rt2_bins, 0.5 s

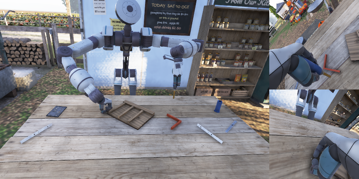R 592 -182 5, -7 -2 -100, -77 63 4, 0, tips 24 44 133, 27 72 136, 9 54 92. L 636 364 284, -7 19 -98, -98 16 10, 8, tips 22 -38 153, 34 -76 157, 8 -57 152. Base. Camera 1712 -74 750, -90 10 -43, 8 100 5

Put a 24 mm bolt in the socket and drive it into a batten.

0 128 128 124 128 128 128 255 128 128 128 128 128 128 128 128 128 128 128 128 128 128 128 255 128 128 128 128 128 128 128 128 128 128 128 128
